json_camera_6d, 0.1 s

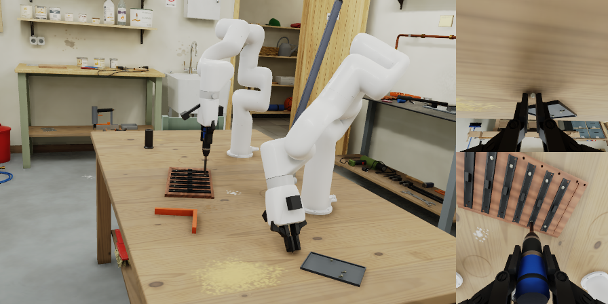R -82 -60 1646, -8 96 28, -41 -29 87, 31. L 174 243 1161, 17 97 -19, 88 -6 48, 11. Camera 560, 7 -96 -27
{"right": {"position": [-0.082, -0.060, 1.646], "rotation": [-0.910, 0.042, -0.413, -0.407, -0.285, 0.868], "gripper": 0.031}, "left": {"position": [0.174, 0.243, 1.161], "rotation": [-0.450, 0.250, 0.857, 0.876, -0.062, 0.478], "gripper": 0.011}}

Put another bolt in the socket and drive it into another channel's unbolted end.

{"right": {"position": [-0.082, -0.061, 1.646], "rotation": [-0.910, 0.042, -0.413, -0.407, -0.285, 0.868], "gripper": 0.000}, "left": {"position": [0.175, 0.242, 1.162], "rotation": [-0.450, 0.250, 0.857, 0.876, -0.063, 0.478], "gripper": 0.011}}
